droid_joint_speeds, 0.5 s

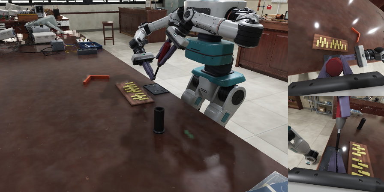R joints 58 49 -78 106 -71 47 -58, 402 -25 69, -7 78 -62, 100 8 0, 2. L joints 84 48 -79 136 -111 71 -80, 401 54 193, 38 -42 -82, 7 -88 48, 33. Torso joints 322. Base. Camera 973 1037 489, -40 -82 -40, -90 44 0

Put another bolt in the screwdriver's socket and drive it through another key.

[0.00, 0.00, 0.00, 0.00, 0.00, 0.00, 0.00, 1.00, -0.02, -0.01, -0.02, -0.01, -0.04, -0.01, 0.01, 1.00, 0.000, 0.000, 0.000, 0.000]
